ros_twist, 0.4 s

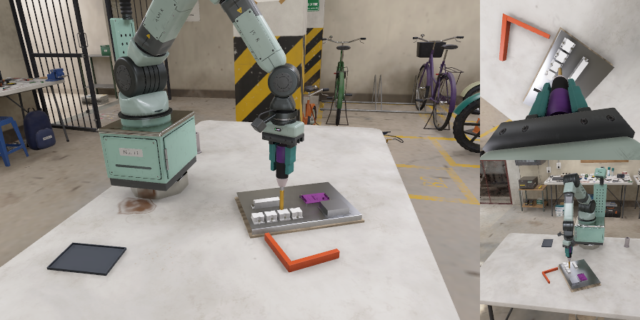R 440 -129 925, 0 0 -100, -93 37 0, 33. Camera 550 -932 1271, -25 89 -37, 97 26 -2

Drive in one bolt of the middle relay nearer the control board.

twist: {linear: {x: 0.002, y: -0.002, z: -0.009}, angular: {x: 0.00, y: 0.00, z: 0.00}}
gripper: {position: 0.001}
